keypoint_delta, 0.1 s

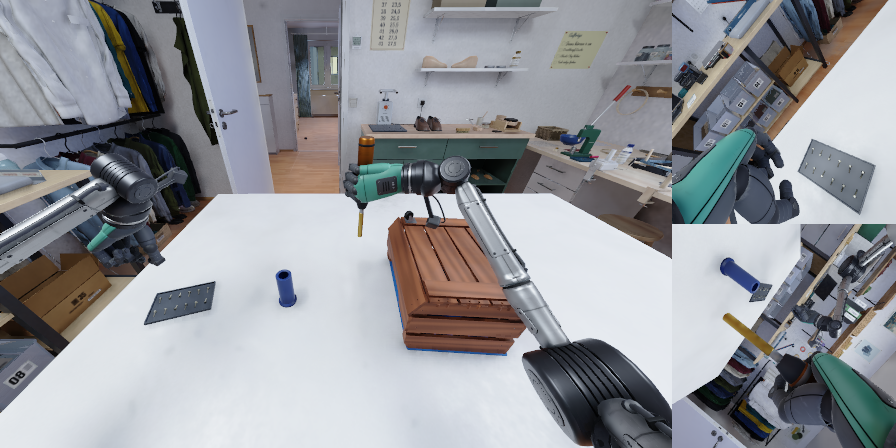R 31 210 499, -50 14 85, -84 15 -52, 0, tips 35 63 103, 20 37 68, 5 35 69, -9 32 65, -22 31 62. L -402 340 352, 11 99 -8, 96 -13 -24, 8, tips 18 -31 105, 18 -63 106, 7 -44 70, -9 -40 62, -21 -40 56. Base. Head 0 23. Camera 1264, 0 55 83, 100 0 0

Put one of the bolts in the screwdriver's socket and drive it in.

R500499500500501499500501499t499502499i501508486m499511490r499510487l499511486 L486517486491503525476499513t500504502i499497502m500500504r499499503l500500503 B500500500
